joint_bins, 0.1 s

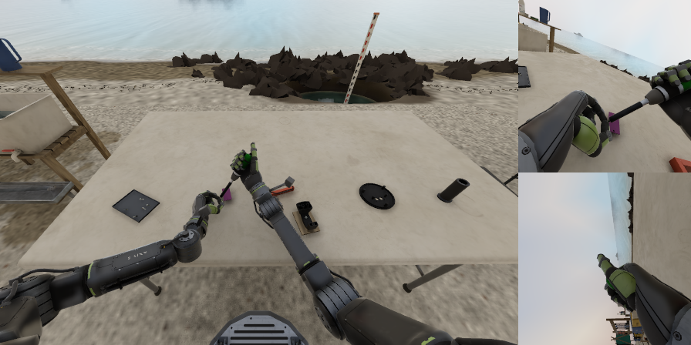R joints 23 -6 -28 70 162 -23 -21, 577 87 211, 18 68 71, 97 2 -26, 0, tips 66 95 80, 22 45 81, 6 36 72, -11 34 69, -29 47 76. L joints 30 46 -71 112 -30 -59 153, 511 144 40, 65 -56 -52, -71 -69 -14, 0, tips 19 -41 106, 19 -53 107, 7 -45 63, -10 -43 56, -22 -42 51. Torso joints 380. Base. Head 0 45. Camera 104 2 591, 71 0 -71, 0 -100 0

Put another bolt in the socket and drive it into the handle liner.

127 127 128 128 128 128 127 0 128 128 128 128 128 128 128 128 128 128 128 128 128 128 128 128 128 128 128 128 128 128 0 128 128 128 128 128 128 128 128 128 128 128 128 128 128 128 128 128 128 128 128 128
